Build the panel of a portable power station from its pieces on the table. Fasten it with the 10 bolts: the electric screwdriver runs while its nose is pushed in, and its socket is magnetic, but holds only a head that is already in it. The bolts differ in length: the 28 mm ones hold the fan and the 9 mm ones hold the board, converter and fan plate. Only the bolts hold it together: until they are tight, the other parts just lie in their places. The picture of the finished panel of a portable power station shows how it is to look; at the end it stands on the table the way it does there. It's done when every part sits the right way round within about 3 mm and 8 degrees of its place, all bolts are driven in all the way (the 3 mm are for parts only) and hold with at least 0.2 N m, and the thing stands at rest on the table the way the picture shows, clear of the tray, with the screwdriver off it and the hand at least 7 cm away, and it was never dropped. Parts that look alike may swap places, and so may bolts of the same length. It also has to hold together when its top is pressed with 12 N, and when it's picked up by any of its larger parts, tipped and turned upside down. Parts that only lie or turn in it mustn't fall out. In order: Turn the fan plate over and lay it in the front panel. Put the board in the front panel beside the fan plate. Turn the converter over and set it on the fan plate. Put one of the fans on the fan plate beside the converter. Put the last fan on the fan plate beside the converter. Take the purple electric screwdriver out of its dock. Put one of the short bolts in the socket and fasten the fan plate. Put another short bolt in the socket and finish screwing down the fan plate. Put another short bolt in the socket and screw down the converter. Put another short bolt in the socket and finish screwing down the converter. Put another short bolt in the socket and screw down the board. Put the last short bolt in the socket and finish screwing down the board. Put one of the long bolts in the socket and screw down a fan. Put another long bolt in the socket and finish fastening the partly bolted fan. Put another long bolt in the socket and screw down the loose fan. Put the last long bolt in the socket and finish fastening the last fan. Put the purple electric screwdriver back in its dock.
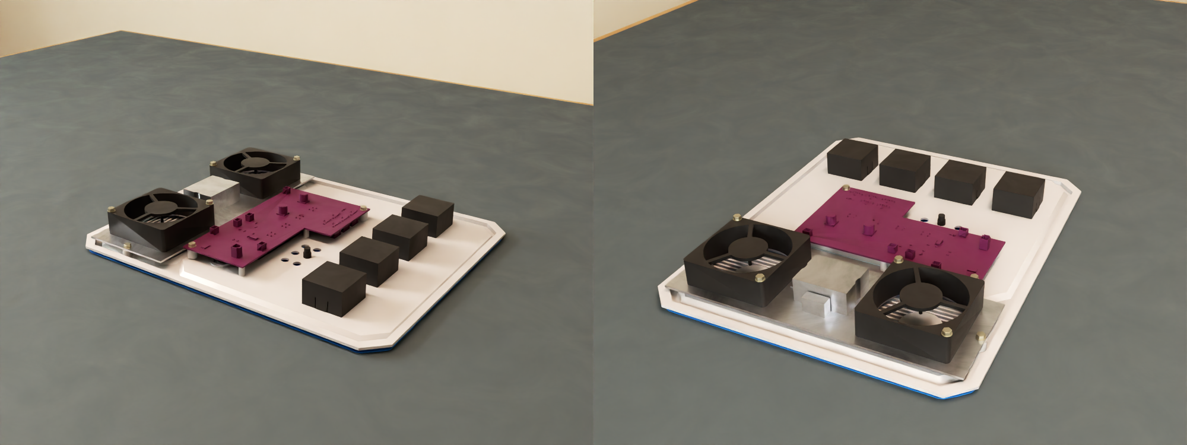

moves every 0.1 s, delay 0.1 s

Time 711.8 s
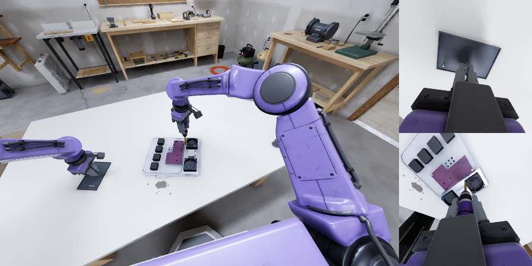C550 R485621359500600500544500590032e545538309 L373659321495600501494499600009e396542264

R500506500
R501506500
R501506499
R501507499
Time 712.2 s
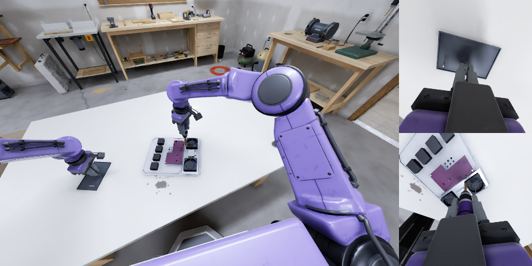C550 R485623359500600500544500590032e544539309 L373659321495600501494499600009e396542265

hold
hold
R500504500
hold
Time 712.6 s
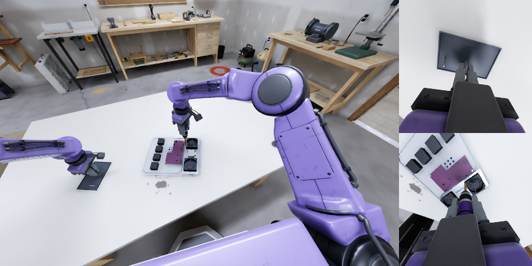C550 R485624359500600501544499590032e544539310 L373659321495600501494499600009e396542265

hold
hold
hold
hold
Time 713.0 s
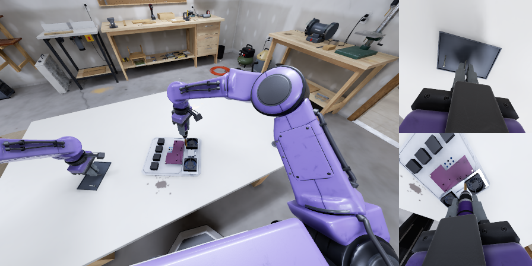C550 R485624359500600501544499590032e544539310 L373658321495600501494499600009e396542265

hold
R500504500e485492490
R500505500
hold
